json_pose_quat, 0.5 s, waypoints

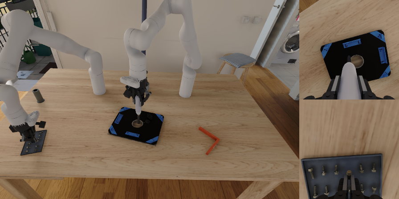R 541 -564 42, 0 0 -100, 98 19 0, 3. L 449 -10 249, -1 0 -100, -50 -86 0, 30. Camera 1072 28 783, -77 2 -64, 0 100 4
{"right": {"position": [0.541, -0.564, 0.042], "rotation": [0.001, 0.635, 0.773, 0.000], "gripper": 0.003}, "left": {"position": [0.449, -0.010, 0.249], "rotation": [0.000, 0.966, -0.260, -0.005], "gripper": 0.030}}

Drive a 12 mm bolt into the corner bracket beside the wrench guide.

{"right": {"position": [0.505, -0.494, 0.088], "rotation": [-0.076, 0.658, 0.743, 0.094], "gripper": 0.000}, "left": {"position": [0.449, -0.010, 0.250], "rotation": [0.000, 0.966, -0.260, -0.004], "gripper": 0.000}}
